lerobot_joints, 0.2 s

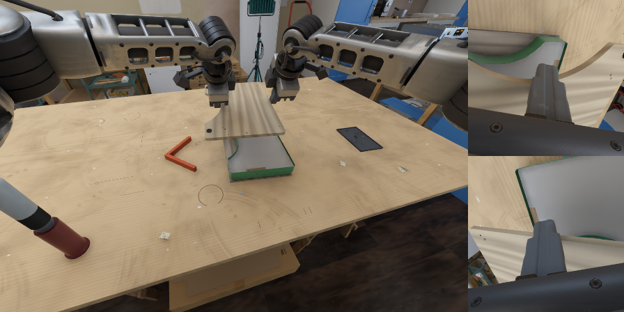R joints 99 17 -94 62 -101 67 127, 662 -79 196, 52 10 -85, -83 -17 -53, 0. L joints 106 16 -105 72 -102 73 161, 627 91 194, 52 11 -85, 83 18 53, 0. Torso joints 318. Base. Head 4 42. Camera 124 6 438, 74 5 -67, 7 -100 0
{"right_j1.pos": 98.9, "right_j2.pos": 16.7, "right_j3.pos": -93.7, "right_j4.pos": 61.8, "right_j5.pos": -100.7, "right_j6.pos": 66.9, "right_j7.pos": 127.2, "right_grip.pos": 0, "left_j1.pos": 106.2, "left_j2.pos": 16.1, "left_j3.pos": -104.9, "left_j4.pos": 71.8, "left_j5.pos": -101.9, "left_j6.pos": 73.2, "left_j7.pos": 161.2, "left_grip.pos": 0, "t1.pos": 318.0, "forward.pos": 0.0, "left.pos": 0.0, "turn_left.pos": 0.0, "pan.pos": 4.0, "tilt.pos": 42.0}

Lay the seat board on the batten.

{"right_j1.pos": 98.7, "right_j2.pos": 15.9, "right_j3.pos": -92.8, "right_j4.pos": 62.3, "right_j5.pos": -99.6, "right_j6.pos": 66.0, "right_j7.pos": 126.8, "right_grip.pos": 0, "left_j1.pos": 106.1, "left_j2.pos": 15.9, "left_j3.pos": -103.9, "left_j4.pos": 72.0, "left_j5.pos": -101.2, "left_j6.pos": 71.9, "left_j7.pos": 160.8, "left_grip.pos": 0, "t1.pos": 318.1, "forward.pos": 0.0, "left.pos": 0.0, "turn_left.pos": 0.0, "pan.pos": 3.8, "tilt.pos": 42.0}
